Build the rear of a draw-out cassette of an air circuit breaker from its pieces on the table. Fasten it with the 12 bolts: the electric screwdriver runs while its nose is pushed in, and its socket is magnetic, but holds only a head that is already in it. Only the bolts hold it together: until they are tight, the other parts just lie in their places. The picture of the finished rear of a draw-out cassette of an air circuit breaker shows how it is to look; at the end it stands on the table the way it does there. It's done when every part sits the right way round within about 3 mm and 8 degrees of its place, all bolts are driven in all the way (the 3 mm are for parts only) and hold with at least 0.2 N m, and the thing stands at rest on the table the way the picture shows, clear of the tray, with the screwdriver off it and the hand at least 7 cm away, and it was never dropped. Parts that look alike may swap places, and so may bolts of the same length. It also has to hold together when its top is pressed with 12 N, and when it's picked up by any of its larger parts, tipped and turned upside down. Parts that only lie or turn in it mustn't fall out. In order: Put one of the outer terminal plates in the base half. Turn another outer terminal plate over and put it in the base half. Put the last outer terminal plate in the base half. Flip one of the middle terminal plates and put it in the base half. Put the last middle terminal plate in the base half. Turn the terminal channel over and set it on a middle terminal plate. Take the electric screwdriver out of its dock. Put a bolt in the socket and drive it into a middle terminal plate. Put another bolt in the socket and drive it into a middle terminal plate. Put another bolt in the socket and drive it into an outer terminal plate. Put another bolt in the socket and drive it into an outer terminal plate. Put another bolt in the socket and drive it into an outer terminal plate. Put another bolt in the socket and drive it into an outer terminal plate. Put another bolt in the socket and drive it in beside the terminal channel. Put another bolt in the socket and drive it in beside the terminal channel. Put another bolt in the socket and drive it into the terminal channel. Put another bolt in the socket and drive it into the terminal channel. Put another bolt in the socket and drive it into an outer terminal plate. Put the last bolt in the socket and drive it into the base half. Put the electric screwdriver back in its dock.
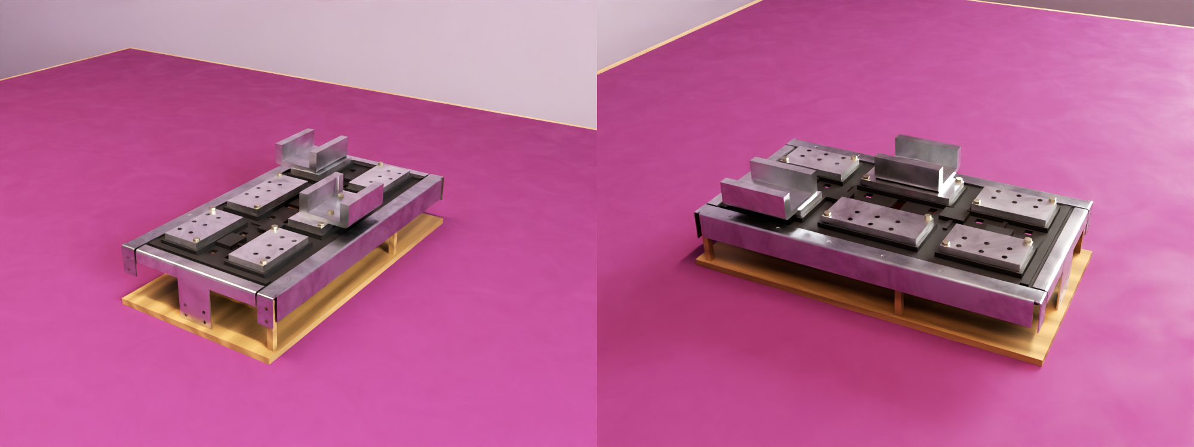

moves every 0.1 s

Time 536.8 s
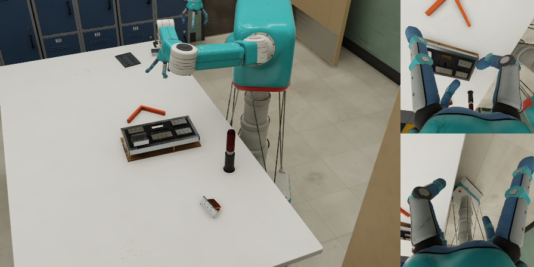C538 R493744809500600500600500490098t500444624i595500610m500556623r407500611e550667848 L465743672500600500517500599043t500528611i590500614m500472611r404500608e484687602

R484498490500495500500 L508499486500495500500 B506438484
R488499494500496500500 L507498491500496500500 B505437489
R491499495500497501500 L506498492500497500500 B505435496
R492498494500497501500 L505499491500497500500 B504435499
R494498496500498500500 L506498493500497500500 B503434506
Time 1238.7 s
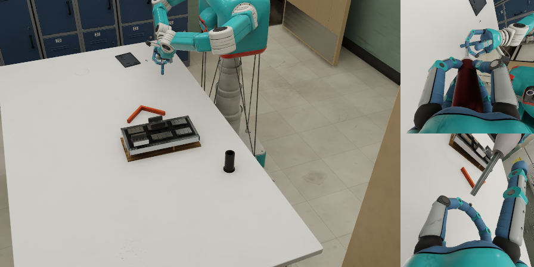C538 R452774748498543410400501502000t500496611i589500615m500504612r416500617e447741868 L459749725483570570447434553026t500521622i520500622m500481622r481500622e521690644

R501499500500499501500 Lt502471481i460507467m510531479r530508479
Lt502471481i460507468m510531479r530508479
Lt502471481i460507468m510531479r530508479
R501498500 Lt502471481i460507468m510531479r530508479
Lt502471481i460507468m510531479r530508479
Lt502471481i460507468m510531479r530508479
Lt502471481i460507467m510531479r530508479
Lt502471481i460507467m510531479r530508479
Lt502471481i460507468m510531479r530508479
Lt502471481i460507468m510531479r530508479
Lt502471481i460507468m510531479r530508479
Lt502471481i460507467m510531479r530508479
Lt502471481i460507467m510531479r530508479
Lt502471481i460507468m510531479r530508479
Lt502471481i460507468m510531479r530508479
Lt502471481i460507468m510531479r530508479
Lt502471481i460507467m510531479r530508479
Lt502471481i460507467m510531479r530508479
Lt502471481i460507467m510531479r530508479
Lt502471481i460507468m510531479r530508479
Lt502471481i460507468m510531479r530508479
Lt502471481i460507467m510531479r530508479
Lt502471481i460507467m510531479r530508479
Lt502471481i460507467m510531479r530508479
Lt502471481i460507468m510531479r530508479
Lt502471481i460507468m510531479r530508479
Lt502471481i460507467m510531479r530508479
Lt502471481i460507467m510531479r530508479
Lt502471481i460507467m510531479r530508479
Lt502471481i460507468m510531479r530508479
Lt502471481i460507468m510531479r530508479
Lt502471481i460507467m510531479r530508479
Lt502471481i460507467m510531479r530508479
Lt502471481i460507467m510531479r530508479
Lt502471481i460507467m510531479r530508479
Lt502471481i460507467m510531479r530508479
Lt502471481i460507467m510531479r530508479
Lt502471481i460507467m510531479r530508479
Lt502471481i460507467m510531479r530508479
Lt502471481i460507467m510531479r530508479
Lt502471481i460507467m510531479r530508479
Lt502471481i460507467m510531479r530508479
Lt502471481i460507467m510531479r530508479
Lt502471481i460507467m510531479r530508479
Lt502471481i460507467m510531479r530508479
Lt502471481i460507467m510531479r530508479
Lt502471481i460507467m510531479r530508479
Lt502471481i460507467m510531479r530508479
Lt502471481i460507467m510531479r530508479
Lt502471481i460507467m510531479r530508479
Lt502471481i460507467m510531479r530508479
Lt502471481i460507467m510531479r530508479
Lt502471481i460507467m510531479r530508479
Lt502471481i460507467m510531479r530508479
Lt502471481i460507467m510531479r530508479
Lt502471481i460507467m510531479r530508479
Lt502471481i460507467m510531479r530508479
Lt502471481i460507467m510531479r530508479
Lt502471481i460507467m510531479r530508479
Lt502471481i460507467m510531479r530508479
Lt502471481i460507467m510531479r530508479
Lt502471481i460507467m510531479r530508479
Lt502471481i460507467m510531479r530508479
Lt502471481i460507467m510531479r530508479
Lt502471481i460507467m510531479r530508479
Lt502471481i460507467m510531479r530508479
Lt502471481i460507467m510531479r530508479
Lt502471481i460507467m510531479r530508479
Lt502471481i460507467m510531479r530508479
Lt502471481i460507467m510531479r530508479
Lt502471481i460507467m510531479r530508479
Lt502471481i460507467m510531479r530508479
Lt502471481i460507467m510531479r530508479
Lt502471481i460507467m510531479r530508479
Lt502471481i460507467m510531479r530508479
Lt502471481i460507467m510531479r530508479
Lt502471481i460507467m510531479r530508479
Lt502471481i460507467m510531479r530508479
Lt502471481i460507467m510531479r530508479
Lt502471481i460507467m510531479r530508479
Lt502471481i460507467m510531479r530508479
Lt502471481i460507467m510531479r530508479
Lt502471481i460507467m510531479r530508479
Lt502471481i460507468m510531479r530508480
Lt502471481i460507468m510531479r530508480
Lt502471481i460507467m510531479r530508479
Lt502471481i460507467m510531479r530508479
Lt502471481i460507467m510531479r530508479
Lt502471481i460507468m510531479r530508480
Lt502471481i460507468m510531479r530508480
Lt502471481i460507467m510531479r530508479
Lt502471481i460507467m510531479r530508479
Lt502471481i460507467m510531479r530508479
Lt502471481i460507468m510531479r530508480
Lt502471481i460507468m510531479r530508480
Lt502471481i460507467m510531479r530508479
Lt502471481i460507467m510531479r530508479
Lt502471481i460507468m510531479r530508480
Lt502471481i460507468m510531479r530508480
Lt502471481i460507468m510531479r530508480
Lt502471481i460507467m510531479r530508479
Lt502471481i460507467m510531479r530508479
Lt502471481i460507468m510531479r530508480
Lt502471481i460507468m510531479r530508480
Lt502471481i460507468m510531479r530508480
Lt502471481i460507467m510531479r530508479
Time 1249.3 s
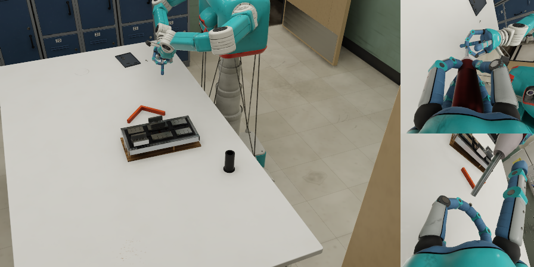C538 R452774748498544410400500502000t500496611i589500615m500504612r416500617e447742868 L459749725483570570447434553026t500521622i520500622m500481622r481500622e521690644

R501497500500499499500m500496497r499500500 Lt502471481i460507467m510531479r530508479
R503495498501497498500t500502498i501500499m500497497r498500499 Lt502471481i460507468m510531479r530508480
R504494497501496496500i502500498m500497498r497500498 Lt502471481i460507468m510531479r530508480
R504494496501496495500t500502499r497500498 Lt502471481i460507468m510531479r530508480
R503495497501497496500i500500499m500498498r496500498 Lt502471481i460507468m510531480r530508480
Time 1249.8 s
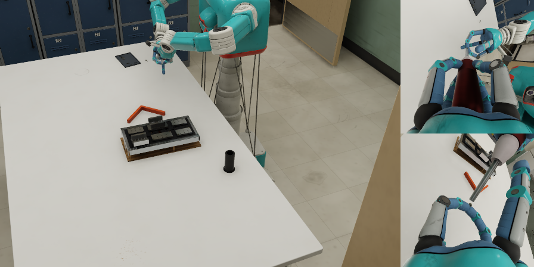C538 R453772747506545411400506496000t500496611i590500614m500504612r413500615e443736866 L459749725483570570447434553026t500521622i520500622m500481622r481500622e521690644

R502496498i501500500r496500498 Lt502471481i460507468m510531480r530508480
R501496499 Lt502471481i460507468m510531479r530508480
Ri501500499r498500499 Lt502471481i460507468m510531479r530508480
R502497500t500501499i501500499r497500497 Lt502471481i460507468m510531479r530508480
R502498499m500498499 Lt502471481i460507467m510531479r530508479
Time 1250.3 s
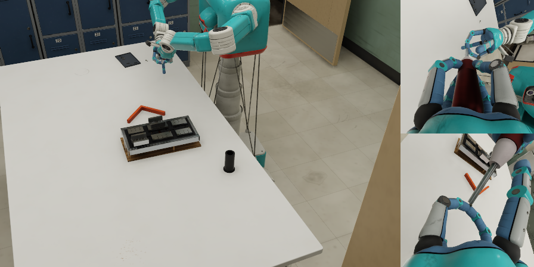C538 R453772746507545411400507496000t500496611i591500613m500504611r409500613e442734865 L459749725483570570447434553026t500521622i520500622m500481622r481500622e521690644

Lt502471481i460507467m510531479r530508479
R501498499501500501500 Lt502471481i460507468m510531479r530508480
R501498500501499501500 Lt502471481i460507468m510531479r530508480
R501498500502499501500 Lt502471481i460507468m510531479r530508480
R500498500503499502500 Lt502471481i460507468m510531479r530508480
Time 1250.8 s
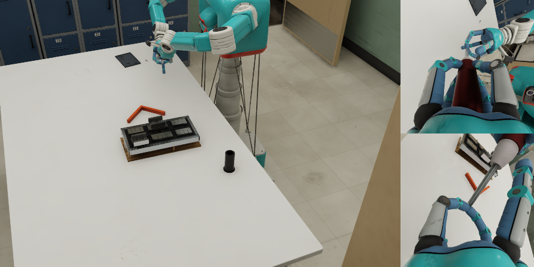C538 R453772746507547412400506495000t500496611i592500612m500504612r410500614e441733864 L459749725483570570447434553026t500521622i520500622m500481622r481500622e521690644

R501498500503499502500 Lt502471480i460507467m510531479r530508479
R501497500504499503500 Lt502471480i460507467m510531479r530508479
R502498500504498503500 Lt502471481i460507467m510531479r530508479
R501498500504498502500 Lt502471481i460507467m510531479r530508479
R500497500504499502500 Lt502471481i460507468m510531479r530508480
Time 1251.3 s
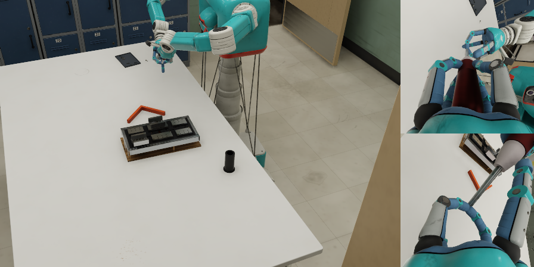C538 R453771746507554416400502493000t500496611i592500612m500504612r410500614e439728861 L459749725483570570447434553026t500521622i520500622m500481622r481500622e521690644

R501497500504499503500 Lt502471481i460507468m510531479r530508480
R502498500503499502500 Lt502471481i460507467m510531479r530508479
R501498500502499501500 Lt502471481i460507468m510531479r530508480
R500497500502499501500 Lt502471480i460507467m510531479r530508479
Lt502471481i460507468m510531479r530508480
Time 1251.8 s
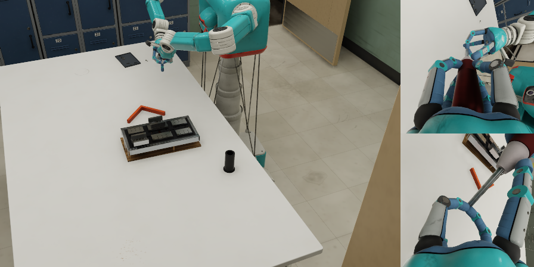C538 R453771746507558419400499491000t500496611i592500612m500504612r410500614e437725859 L459749725483570570447434553026t500521622i520500622m500481622r481500622e521690644

R501497500501500501500 Lt502471481i460507467m510531479r530508479
Lt502471481i460507467m510531479r530508479
R501497501 Lt502471481i460507467m510531479r530508479
Lt502471481i460507467m510531479r530508479
R501498500 Lt502471481i460507468m510531479r530508480
R501498499 Lt502471481i460507468m510531479r530508480
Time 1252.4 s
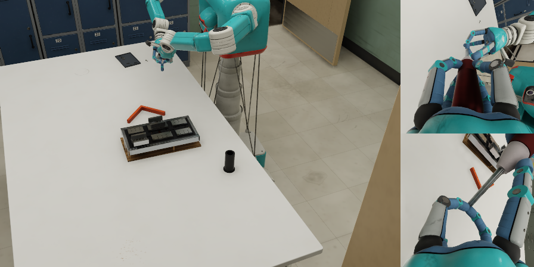C538 R453771746507559419400499491000t500496611i592500612m500504612r410500614e437724859 L459749725483569570447434553026t500521622i520500622m500481622r481500622e522690644

Lt502471481i460507467m510531479r530508479
Lt502471481i460507467m510531479r530508479
R501498500 Lt502471481i460507467m510531479r530508479
Lt502471481i460507468m510531479r530508480
R501497501 Lt502471481i460507468m510531479r530508480
Lt502471481i460507468m510531479r530508480
R500498501 Lt502471481i460507467m510531479r530508479
R500499502499500500500 Lt502471481i460507467m510531479r530508479
Lt502471481i460507468m510531479r530508480
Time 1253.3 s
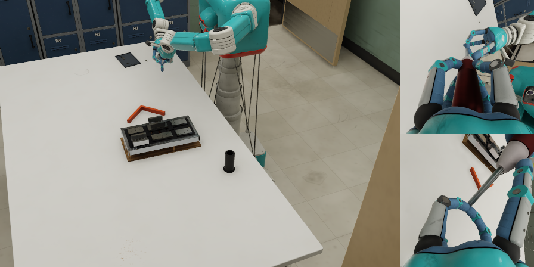C538 R453771746507558419400499491000t500496611i592500612m500504612r410500614e437724859 L459749725483569570447434553026t500521622i520500622m500481622r481500622e522690644

R500500502 Lt502471481i460507468m510531479r530508480
R501500502500500499500 Lt502471481i460507468m510531479r530508480
R501501503499500499500 Lt502471481i460507468m510531479r530508480
R500502504 Lt502471481i460507468m510531479r530508480
R499502504 Lt502471481i460507468m510531479r530508480
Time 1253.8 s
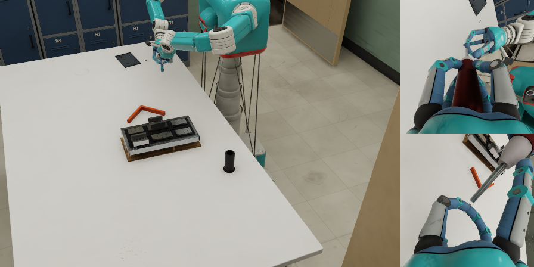C538 R453772747507557418400500491000t500496611i592500612m500504612r410500614e438725861 L459749725483570570447434553026t500521622i520500622m500481622r481500622e521690644

R499502504 Lt502471481i460507468m510531479r530508480
R500503504 Lt502471481i460507468m510531479r530508480
Lt502471481i460507468m510531479r530508480
Lt502471481i460507468m510531479r530508480
Lt502471481i460507468m510531479r530508480
Lt502471481i460507468m510531479r530508480
R501498500 Lt502471481i460507468m510531479r530508480
Lt502471481i460507468m510531479r530508480
Lt502471481i460507468m510531479r530508480
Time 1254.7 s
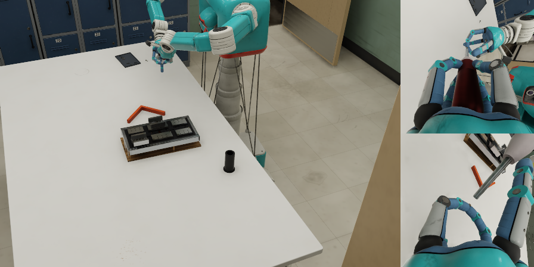C538 R453774748507557418400500491000t500496611i592500612m500504612r410500614e438726862 L459749725483570570447434553026t500521622i520500622m500481622r481500622e521690644

Lt502471481i460507468m510531479r530508480
Lt502471481i460507468m510531479r530508480
Lt502471481i460507468m510531479r530508480
Lt502471481i460507468m510531479r530508480
Lt502471481i460507468m510531479r530508480
Lt502471481i460507468m510531479r530508480
Lt502471481i460507468m510531479r530508480
Lt502471481i460507468m510531479r530508480
Lt502471481i460507468m510531479r530508480
Lt502471481i460507468m510531479r530508480
Lt502471481i460507468m510531479r530508480
Lt502471481i460507468m510531479r530508480
Lt502471481i460507468m510531479r530508480
Lt502471481i460507468m510531479r530508480
Lt502471481i460507468m510531479r530508480
Lt502471481i460507468m510531479r530508480
Lt502471481i460507468m510531479r530508480
Lt502471481i460507468m510531479r530508480
Lt502471481i460507468m510531479r530508480
Lt502471481i460507468m510531479r530508480
Rr496500497 Lt502471481i460507468m510531479r530508480
Lt502471481i460507468m510531479r530508480
Lt502471481i460507468m510531479r530508480
Lt502471481i460507468m510531479r530508480
Lt502471481i460507468m510531479r530508480
Lt502471481i460507468m510531479r530508480
Lt502471481i460507468m510531479r530508480
Lt502471481i460507468m510531479r530508480
Lt502471481i460507468m510531479r530508480
Lt502471481i460507468m510531479r530508480
Lt502471481i460507468m510531479r530508480
Lt502471481i460507468m510531479r530508480
Lt502471481i460507468m510531479r530508480
Lt502471481i460507468m510531479r530508480
Lt502471481i460507468m510531479r530508480
Lt502471481i460507468m510531479r530508480
Lt502471481i460507468m510531479r530508480
Lt502471481i460507468m510531479r530508480
Lt502471481i460507468m510531479r530508480
Lt502471481i460507468m510531479r530508480
Lt502471481i460507468m510531479r530508480
Lt502471481i460507468m510531479r530508480
Lt502471481i460507468m510531479r530508480
Lt502471481i460507468m510531479r530508480
Lt502471481i460507468m510531479r530508480
Lt502471481i460507468m510531479r530508480
Lt502471481i460507468m510531479r530508480
Lt502471481i460507468m510531479r530508480
Lt502471481i460507468m510531479r530508480
Lt502471481i460507468m510531479r530508480
Lt502471481i460507468m510531479r530508480
Lt502471481i460507468m510531479r530508480
Lt502471481i460507468m510531479r530508480
Lt502471481i460507468m510531479r530508480
Lt502471481i460507468m510531479r530508480
Lt502471481i460507468m510531479r530508480
Lt502471481i460507468m510531479r530508480
Lt502471481i460507468m510531479r530508480
Lt502471481i460507468m510531479r530508480
Lt502471481i460507468m510531479r530508480
Lt502471481i460507468m510531479r530508480
Lt502471481i460507468m510531479r530508480
Lt502471481i460507468m510531479r530508480
Lt502471481i460507468m510531479r530508480
Lt502471481i460507468m510531479r530508480
Rt500502498m500496497 Lt502471481i460507468m510531479r530508480
R501499501t500503498i498500502m500495497r502500501 Lt502471481i460507468m510531479r530508480
